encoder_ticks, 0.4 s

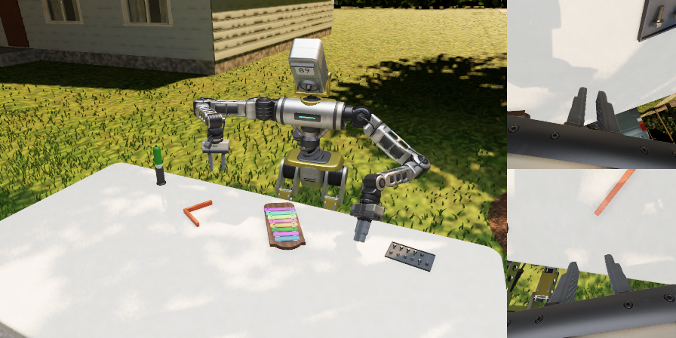R joints 87 80 -82 122 -88 94 25, 349 -330 153, 0 0 -100, 31 -95 0, 40. L joints 23 56 -31 109 -140 58 -8, 522 303 54, 67 -9 -74, 55 73 41, 16. Torso joints 345. Base. Camera 1642 364 835, -84 -34 -43, -37 93 -2
3039,2954,1115,3439,1050,3121,2332,40,2306,2689,1699,3293,452,2712,1962,16,345,0,0,2048

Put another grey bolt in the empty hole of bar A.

3040,2953,1116,3439,1050,3122,2333,40,1976,2842,1941,3296,587,2427,2136,16,345,0,0,2048
